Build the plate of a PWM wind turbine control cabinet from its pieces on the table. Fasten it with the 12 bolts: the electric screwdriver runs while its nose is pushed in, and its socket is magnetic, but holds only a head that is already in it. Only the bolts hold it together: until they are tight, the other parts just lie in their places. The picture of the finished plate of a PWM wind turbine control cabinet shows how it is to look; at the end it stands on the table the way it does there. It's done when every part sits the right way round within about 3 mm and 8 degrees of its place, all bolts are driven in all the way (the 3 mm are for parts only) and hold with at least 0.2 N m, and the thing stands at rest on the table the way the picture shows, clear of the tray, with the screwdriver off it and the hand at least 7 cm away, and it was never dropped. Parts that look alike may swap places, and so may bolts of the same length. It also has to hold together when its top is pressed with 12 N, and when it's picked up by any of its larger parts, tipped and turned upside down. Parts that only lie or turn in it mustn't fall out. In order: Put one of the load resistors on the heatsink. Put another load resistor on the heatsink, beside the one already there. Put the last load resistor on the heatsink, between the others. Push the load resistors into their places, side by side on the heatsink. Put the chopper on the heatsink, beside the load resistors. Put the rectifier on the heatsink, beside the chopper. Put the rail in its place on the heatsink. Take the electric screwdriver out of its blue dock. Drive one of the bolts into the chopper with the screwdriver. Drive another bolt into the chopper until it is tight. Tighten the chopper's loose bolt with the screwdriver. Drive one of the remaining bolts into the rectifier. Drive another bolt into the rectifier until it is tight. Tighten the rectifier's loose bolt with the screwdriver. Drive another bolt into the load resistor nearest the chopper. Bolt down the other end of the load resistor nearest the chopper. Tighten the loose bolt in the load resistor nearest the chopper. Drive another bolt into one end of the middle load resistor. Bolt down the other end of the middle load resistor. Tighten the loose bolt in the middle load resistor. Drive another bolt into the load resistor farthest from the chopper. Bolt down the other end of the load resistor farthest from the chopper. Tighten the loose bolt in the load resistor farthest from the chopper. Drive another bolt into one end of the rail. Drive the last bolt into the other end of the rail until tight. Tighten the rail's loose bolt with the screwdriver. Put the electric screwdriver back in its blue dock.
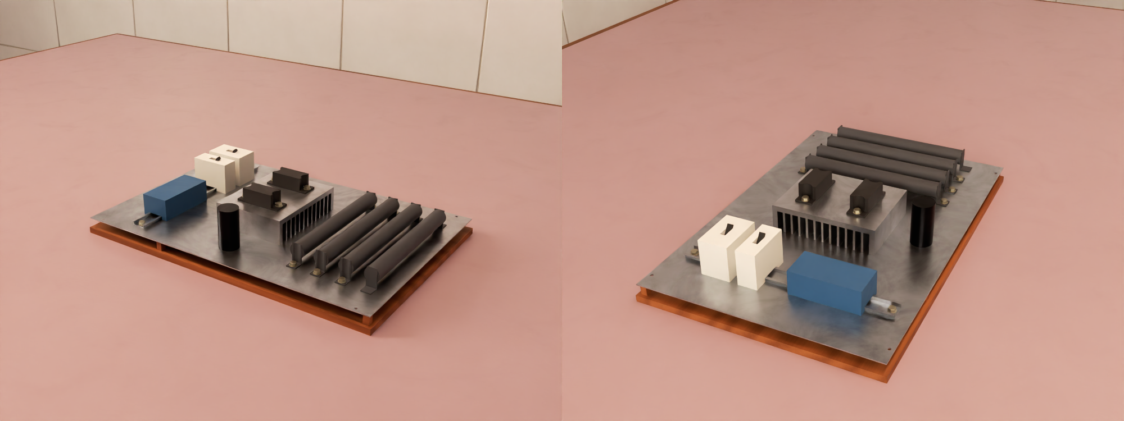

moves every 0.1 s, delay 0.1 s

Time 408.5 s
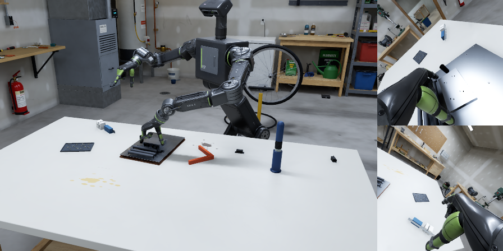C521 R404616710478594474438466429072t515488623i515606623m506543575r490540566l479539559e443601811 L450668625500600500594500465071t515512623i515394624m506457575r490460566l478461560e545598609

L501505500
L500502499
L500500498
L500500497
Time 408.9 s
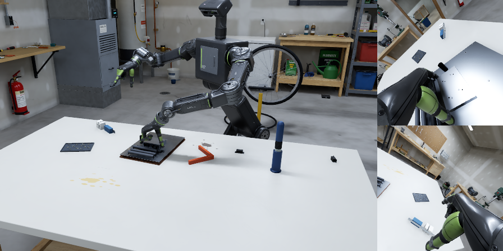C521 R404616710478594474438466429072t515488623i515606623m506543575r490540566l479539559e443601811 L450670625500600500594500465072t515512623i515394624m506457575r490460566l479461560e544600609

L500501495
L500501494
L500501494
L500500494
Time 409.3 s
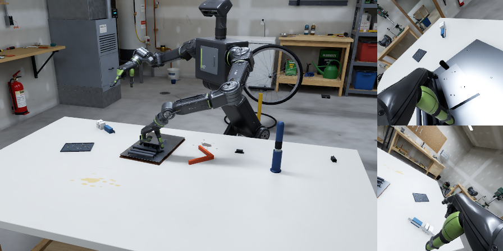C521 R404616710478594474438466429072t515488623i515606623m506543575r490540566l479539559e443601811 L450671623500600500594500465072t515512623i515394624m506457575r490460566l479461560e544600609

L500500493
L500500495
L501500497
hold
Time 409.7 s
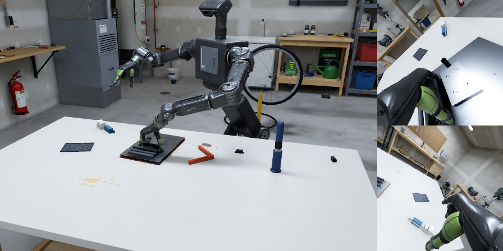C521 R404616710478594474438466429072t515488623i515606623m506543575r490540566l479539559e443601811 L449671620500600501594500465072t515512623i515394624m506457575r490460566l479461560e543601610

L501499500
L501497501
L500494501i500501500
L500491501
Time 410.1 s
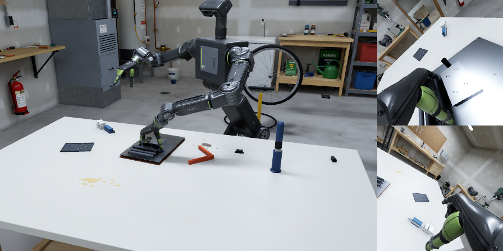C521 R404616710478594474438466429072t515488623i515606623m506543575r490540566l479539559e443601811 L449671620500600500594500465072t515512623i515394624m506457575r490460566l479461560e544601610

L500488501
L499484501i500499500
L498483501
L499489501
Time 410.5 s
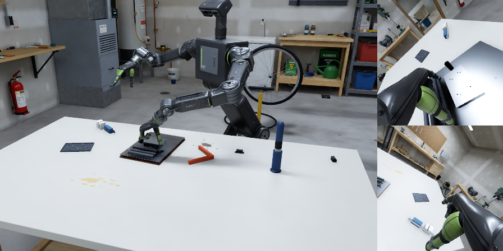C521 R404616710478594474438466429072t515488623i515606623m506543575r490540566l479539559e443601811 L449665620500600500594500465072t515512623i515394623m506457575r490460566l479461560e544599609

hold
hold
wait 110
Lt500493502i500508502
Lt502471500i499523505
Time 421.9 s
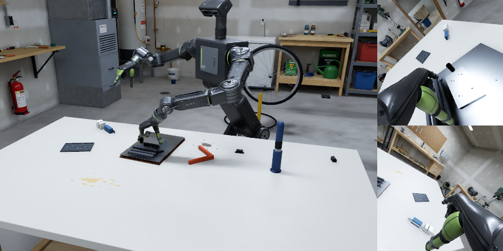C521 R404616710478594474438466429072t515488623i515606623m506543575r490540566l479539559e443601811 L448664621500600500594500465071t515512623i515394624m506457575r490460566l479461560e544598609

Lt504450481i500542504
Lt505454460i501542500
Lt504475459i503534496l499500500
Lt502494477i502517496
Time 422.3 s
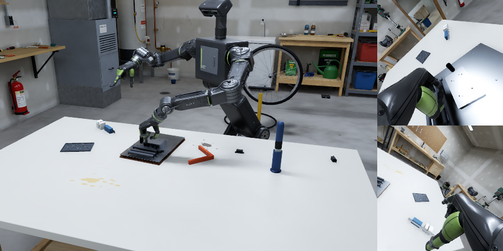C521 R404616710478594474438466429072t515488623i515606623m506543575r490540566l479539559e443601811 L448664621500600500594500465000t520457597i515440628m507457575r490460566l479461560e544598609

Li501508498
Lt500501497
Lt500500497
Lt500500498
Lt500499499
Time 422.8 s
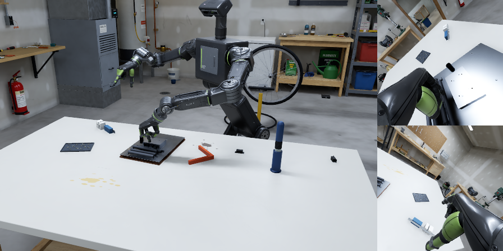C521 R404616710478594474438466429072t515488623i515606623m506543575r490540566l479539559e443601811 L448664621500600500594500465000t521456581i517453624m506457575r490460566l478461560e544598609

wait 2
L500498501
L496493502500499500500
L491487504500498499500
L483487507501497498500
L475491509501496498500
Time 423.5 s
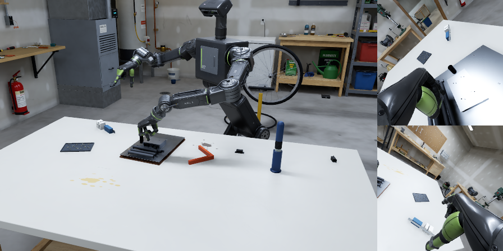C521 R404616710478594474438466429072t515488623i515606623m506543575r490540566l479539559e443601811 L446661621501600501594500466000t521456581i517452624m507457575r490460566l478461560e542597609

L471495510501495498500e469496513
L474499509501495498500
L480503507
L487506506500498499500
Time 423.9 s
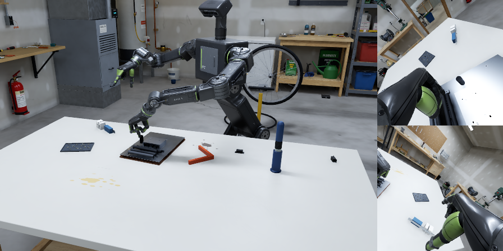C521 R404616710478594474438466429072t515488623i515606623m506543575r490540566l479539559e442601811 L435659625504600503596497472000t521456581i517452624m506457575r490460566l478461560e530595614

L494505503
hold
hold
hold
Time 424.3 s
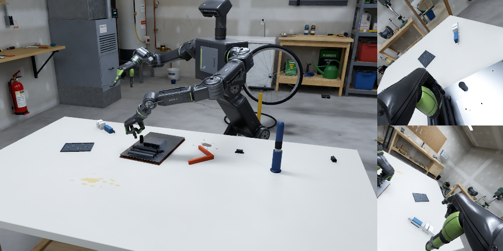C521 R404616710478594474438466429072t515488623i515606623m506543575r490540566l479539559e442601811 L431661627505600503596496474000t521456581i517452624m507457575r490460566l478461560e525596617

hold
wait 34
L501500500
L502507499
L502514498
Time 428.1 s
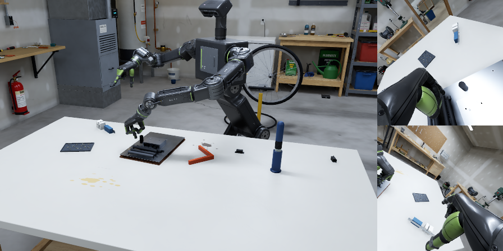C521 R404616710478594474438466429072t515488623i515606623m506543575r490540566l479539559e442601811 L431662627505600503596496474000t521456581i517452624m506457575r490460566l478461560e525597617

L502516498
L502514499
L502510500
L501505500
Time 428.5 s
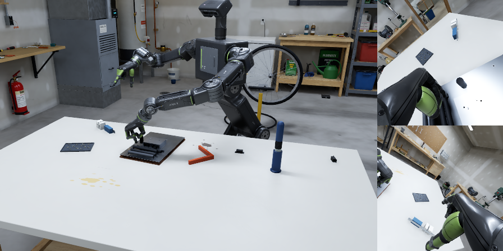C521 R404616710478594474438466429072t515488623i515606623m506543575r490540566l479539559e442601811 L431668626505600503596496474000t521456581i517452624m506457575r490460566l478461560e525600619

L501502500
L502502500
L502502500
L502501501
